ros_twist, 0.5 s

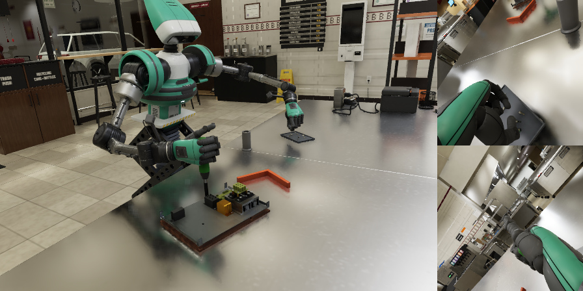R 565 -422 209, 49 87 6, 86 -50 8, 0, tips 66 95 80, 22 46 77, 5 45 77, -12 43 75, -29 45 75. L 540 275 31, 0 0 -100, -58 81 0, 6, tips 17 -32 106, 18 -62 108, 7 -44 74, -10 -40 66, -22 -39 59. Base. Camera 1034 -1159 484, -51 80 -32, 85 52 -6

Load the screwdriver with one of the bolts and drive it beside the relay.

right_twist: {linear: {x: 0.001, y: 0.002, z: -0.007}, angular: {x: 0.00, y: 0.00, z: 0.00}}
right_gripper: {position: 0.000}
right_thumb: {thumb_x: 0.000, thumb_y: 0.000, thumb_z: 0.000}
right_index: {index_x: 0.000, index_y: 0.000, index_z: 0.000}
right_middle: {middle_x: 0.000, middle_y: 0.000, middle_z: 0.000}
right_ring: {ring_x: 0.000, ring_y: 0.000, ring_z: 0.000}
right_little: {little_x: 0.000, little_y: 0.000, little_z: 0.000}
left_twist: {linear: {x: 0.000, y: 0.000, z: 0.000}, angular: {x: 0.00, y: 0.00, z: 0.00}}
left_gripper: {position: 0.006}
left_thumb: {thumb_x: 0.000, thumb_y: 0.000, thumb_z: 0.000}
left_index: {index_x: 0.000, index_y: 0.000, index_z: 0.000}
left_middle: {middle_x: 0.000, middle_y: 0.000, middle_z: 0.000}
left_ring: {ring_x: 0.000, ring_y: 0.000, ring_z: 0.000}
left_little: {little_x: 0.000, little_y: 0.000, little_z: 0.000}
cmd_vel: {linear: {x: 0.000, y: 0.000}, angular: {z: 0.000}}
